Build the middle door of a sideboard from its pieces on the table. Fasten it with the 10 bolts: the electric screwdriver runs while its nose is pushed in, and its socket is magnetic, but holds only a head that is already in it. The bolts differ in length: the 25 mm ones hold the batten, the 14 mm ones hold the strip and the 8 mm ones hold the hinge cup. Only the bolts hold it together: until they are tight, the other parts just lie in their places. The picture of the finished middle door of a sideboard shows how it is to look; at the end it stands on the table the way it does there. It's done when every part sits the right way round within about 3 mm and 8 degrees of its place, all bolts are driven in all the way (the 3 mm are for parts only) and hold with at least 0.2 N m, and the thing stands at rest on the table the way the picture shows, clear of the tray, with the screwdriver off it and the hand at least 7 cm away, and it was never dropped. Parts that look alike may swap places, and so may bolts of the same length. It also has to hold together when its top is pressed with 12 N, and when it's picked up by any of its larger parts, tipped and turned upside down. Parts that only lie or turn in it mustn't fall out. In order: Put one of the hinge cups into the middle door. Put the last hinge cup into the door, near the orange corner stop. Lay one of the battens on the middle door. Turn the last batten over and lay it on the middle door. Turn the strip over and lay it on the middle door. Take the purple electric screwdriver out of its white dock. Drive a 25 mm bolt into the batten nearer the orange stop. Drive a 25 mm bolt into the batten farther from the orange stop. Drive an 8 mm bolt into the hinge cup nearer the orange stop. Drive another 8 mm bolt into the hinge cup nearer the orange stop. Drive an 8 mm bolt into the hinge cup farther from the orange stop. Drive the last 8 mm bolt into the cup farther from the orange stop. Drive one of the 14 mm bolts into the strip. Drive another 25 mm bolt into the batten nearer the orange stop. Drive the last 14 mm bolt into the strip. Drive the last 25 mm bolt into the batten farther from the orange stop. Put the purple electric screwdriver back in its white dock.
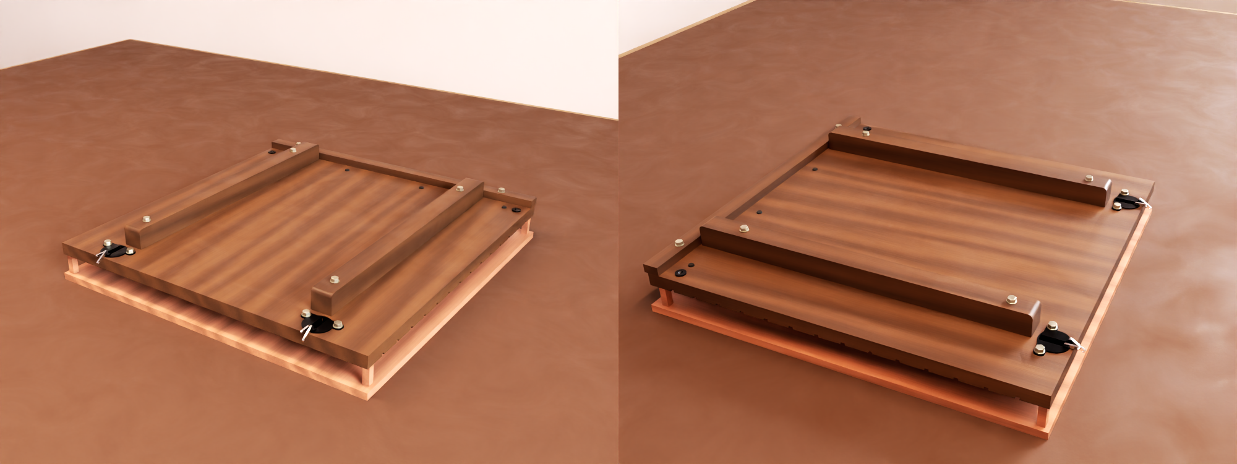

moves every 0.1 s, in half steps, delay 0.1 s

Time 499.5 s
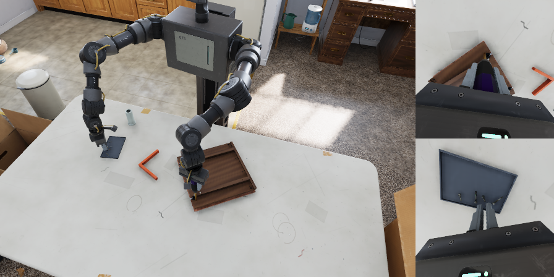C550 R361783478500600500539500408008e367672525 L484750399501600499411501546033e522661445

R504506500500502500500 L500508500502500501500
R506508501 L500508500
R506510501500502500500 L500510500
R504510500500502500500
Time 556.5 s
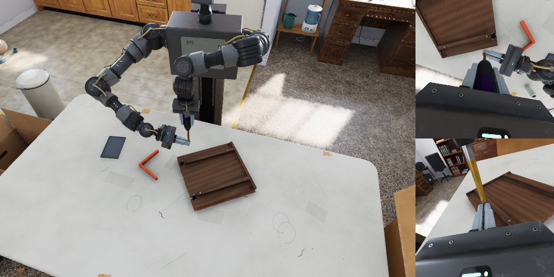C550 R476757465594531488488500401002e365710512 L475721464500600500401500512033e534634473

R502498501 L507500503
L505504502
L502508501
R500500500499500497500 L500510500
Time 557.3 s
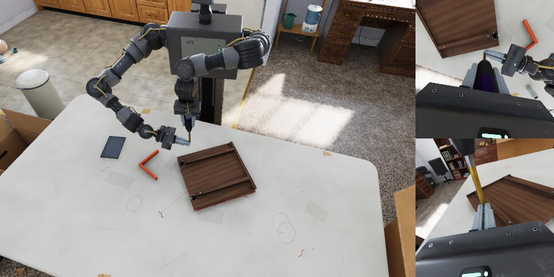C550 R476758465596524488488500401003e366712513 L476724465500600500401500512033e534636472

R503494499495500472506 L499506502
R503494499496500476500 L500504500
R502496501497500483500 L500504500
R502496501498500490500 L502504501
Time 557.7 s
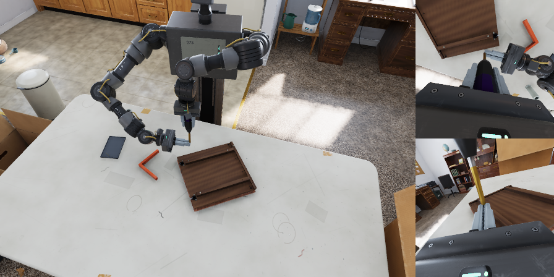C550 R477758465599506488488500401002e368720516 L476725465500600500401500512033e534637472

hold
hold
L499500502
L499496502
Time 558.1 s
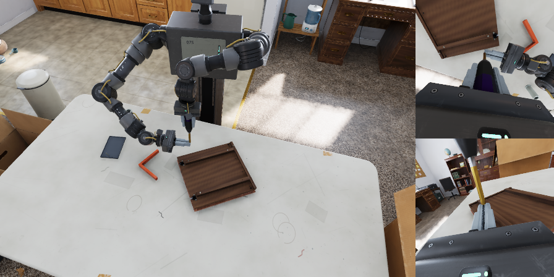C550 R477758465599504488488500401003e369722517 L476725465500600500401500512033e535637472

L499494502
L502494501
L502494501
hold
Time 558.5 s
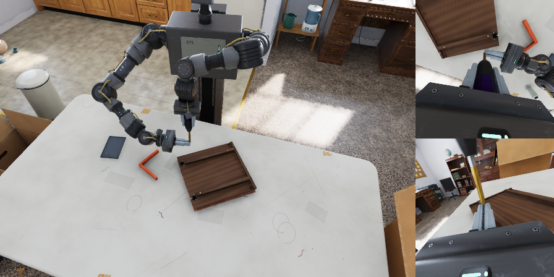C550 R477757465599503488488500401002e369722517 L476724465500600500401500512033e534636472

hold
hold
hold
hold
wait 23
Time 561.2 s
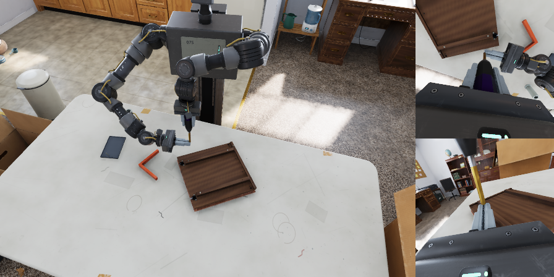C550 R477757465599503488488500401002e369722517 L476724465500600500401500512033e535636472

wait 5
R502502501500500500514
R500502500500500500512
hold
hold
hold
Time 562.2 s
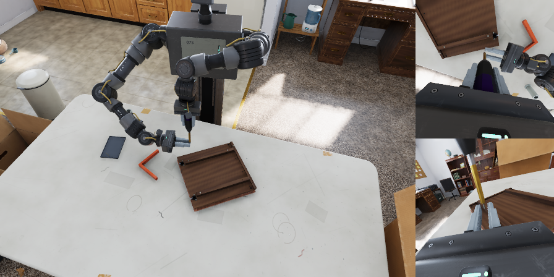C550 R477757465599503488488500401014e369722517 L476723465500600500401500512033e535636472

hold
hold
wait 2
R499498502
R492500503502500501500
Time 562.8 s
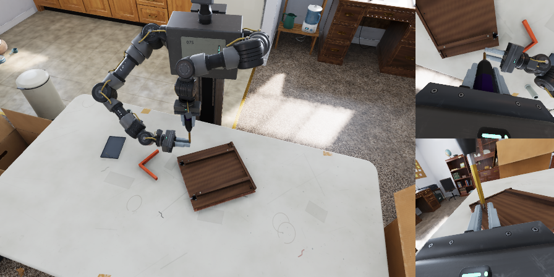C550 R477757465599503488488500401014e369722517 L476723465500600500401500512033e535636472

R483500503504500502500 L503496499
R465502504514502504496 L510496493
R446506504532504508500e466468517 L524496487
R430510503551506513500 L543500478
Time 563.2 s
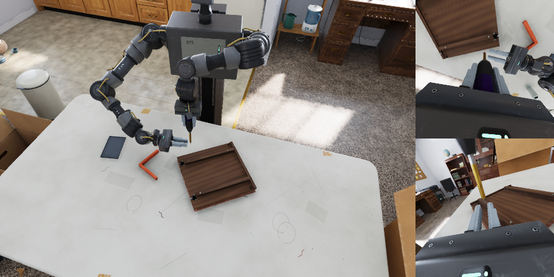C550 R471758466599506487487507401014e366720519 L477723464500600500401500512033e535636472

R423514504570510519500 L564506466
R416518506584516523500 L579512457e568502485
R410520505592524525500 L588518452
R407520506594530525500 L593520450
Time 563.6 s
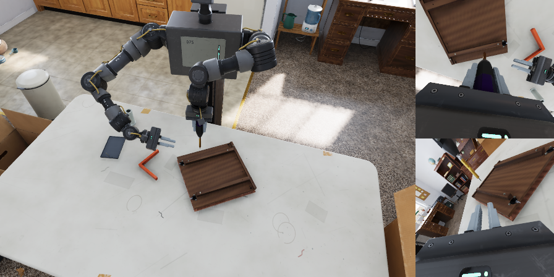C550 R455761466595527487474553419013e357711523 L491725456500600500401500512033e546636469

R409522507591534526497 L596520449
R412520506588540525500 L595518451
R407520506587548527497 L593518450e568508500
R407520506582554527500 L591518451
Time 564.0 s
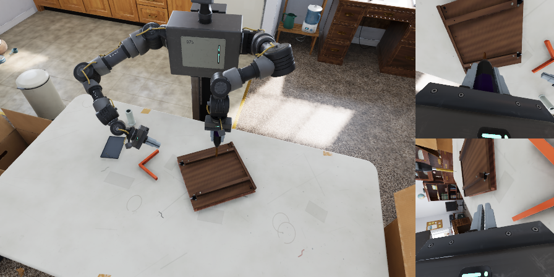C550 R435765468585552488447582478000e351701528 L511730446500600500401500512033e563639467

R410520505577556529500 L588516452
R410522505573562529500 L591516451
R406520503570568530500e495468498 L589518450
R403518504565574530500 L588520452
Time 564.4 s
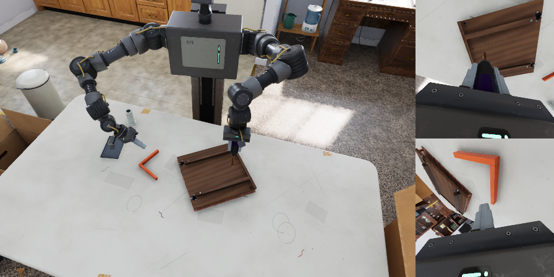C550 R416770469567574490437563546000e348695530 L530734435500600500401500512033e576642468

R405518505559576529500 L585520453
R404518507552580530500 L579520457
R401518505549584533500 L564520466
R401518505542588533500 L544518476
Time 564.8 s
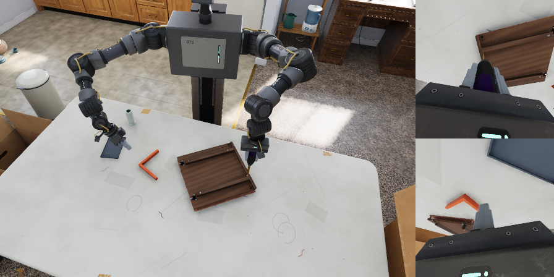C550 R396773470544590493469522593000e347690530 L547739426500600501401500512033e585646468

R405516505536588532500 L524512487e510518498
R408516504529586533500 L509506495
R408518504524588535500e507494484
R416520506518582532500
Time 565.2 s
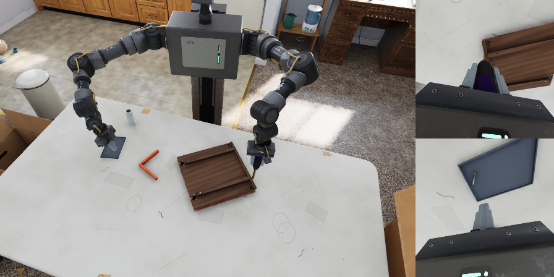C550 R375777470518598497530498595000e347689528 L552742423500600500401500512033e587650468

R437518504511564525500
R460518501505540518500
R478516501502522510500
R491512500
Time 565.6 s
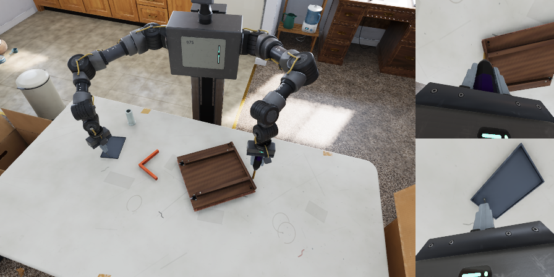C550 R363781471502600500566499575000e348690526 L552742423500600500401500512033e588650468

R497504501501502503500
hold
hold
R502500501
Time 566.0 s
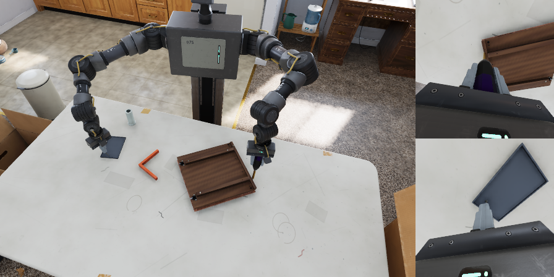C550 R363782471500600500568500574000e349690525 L552742423500600500401500512033e587650468

hold
hold
hold
hold
hold
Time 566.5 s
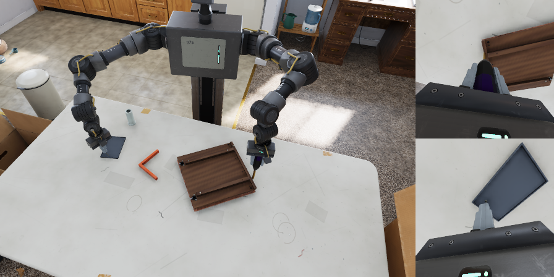C550 R363782471500600500568500574000e349690525 L552742423500600500401500512033e587650468

hold
L501498498
L500498496
L501500494
L499500493
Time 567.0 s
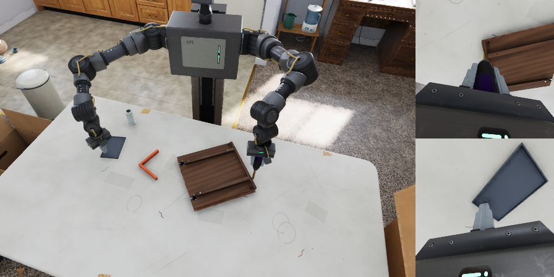C550 R363782471500600500568500574000e349690525 L552742423500600500401500512033e587650468

L499502493
L501504494
L502506496
L500506500
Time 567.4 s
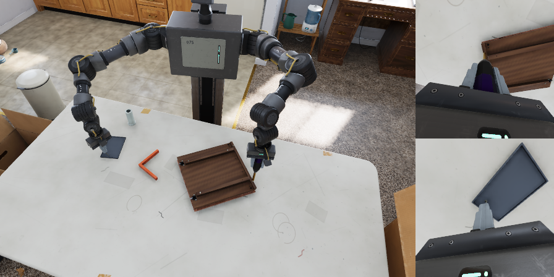C550 R363782471500600500568500574000e349690525 L552744421500600500401500512033e586651467

L499508502
L499508502
L500506500
L500506500
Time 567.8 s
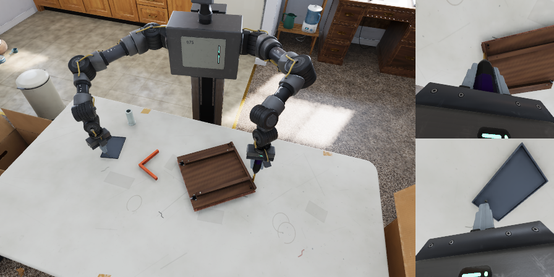C550 R363782471500600500568500574000e349690525 L552746421500600500401500512033e586652467

L499504502
L499502502
L500498500
hold
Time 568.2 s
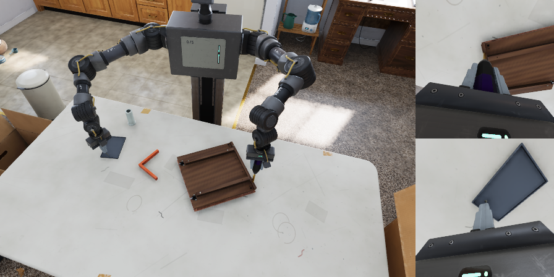C550 R363782471500600500568500574000e349690525 L552746421500600500401500512033e585653467

hold
hold
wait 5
L499500502
L499504502
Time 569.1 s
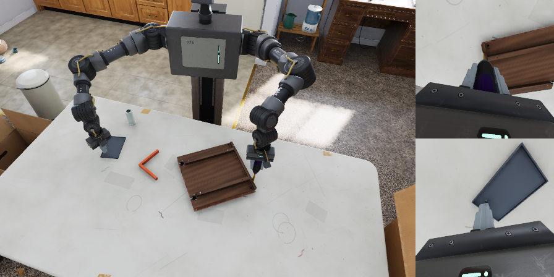C550 R363782471500600500568500574000e349690525 L552746421500600501401500512033e585653467

L502508501
L502508501
hold
L500506500
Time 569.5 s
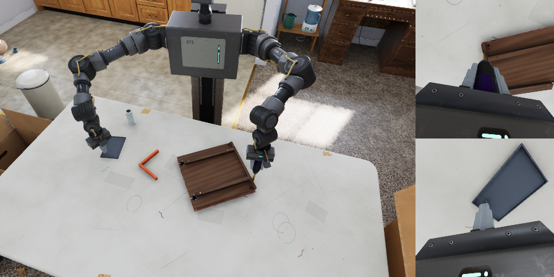C550 R363782471500600500568500574000e349690525 L552747421500600500401500512033e586653467

hold
hold
hold
L500508500e507516499
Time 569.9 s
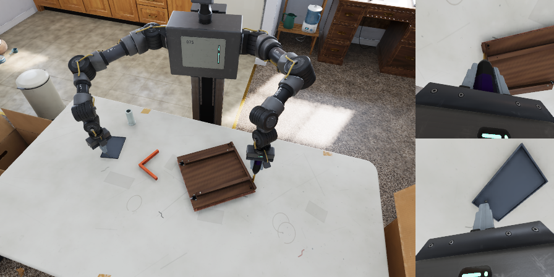C550 R363782471500600500568500574000e349690525 L552747421500600500401500512033e585653467

hold
L502510501
hold
hold
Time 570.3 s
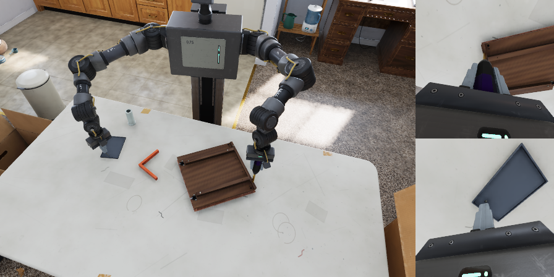C550 R363782471500600500567500574000e349690525 L552747421500600500401500512033e586655467

hold
R501504498 L500508500
R501506498500502500500 L500510500
R501508498
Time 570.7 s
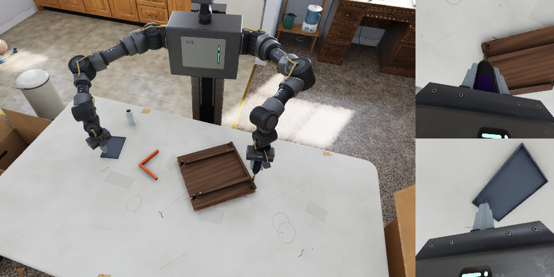C550 R363782471500600500568500574000e349691525 L552748421500600500401500512033e586655466

R501508498500502500500
R501510498500504500500
R501510498 L500510500
R503508499
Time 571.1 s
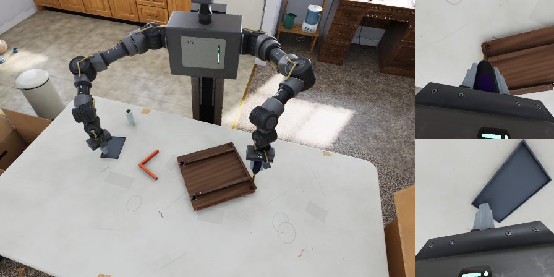C550 R363784471500600500569500572000e350692525 L552748421500600500401500512033e586655466

R503506499
R501506498
R501506498 L502510501
R500506500
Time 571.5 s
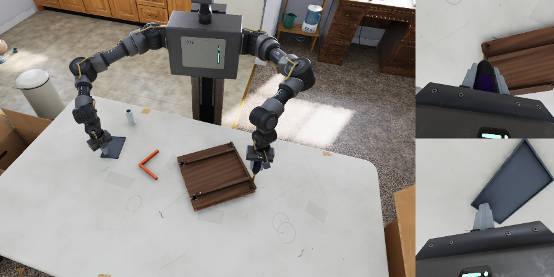C550 R363785471500600500569500572000e350692524 L552748421500600500401500512033e586655466

R500504500
R500504500 L500510500
R501504498
R501504498
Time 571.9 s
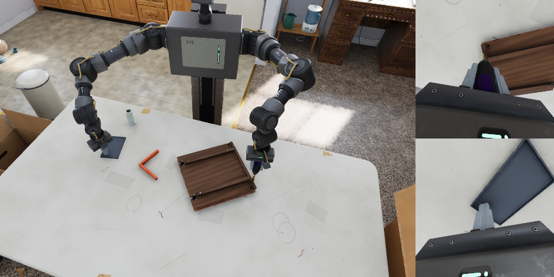C550 R363786471500600500569500572000e350693524 L552748421500600500401500512033e586656466

R501500498
hold
hold
R500500500
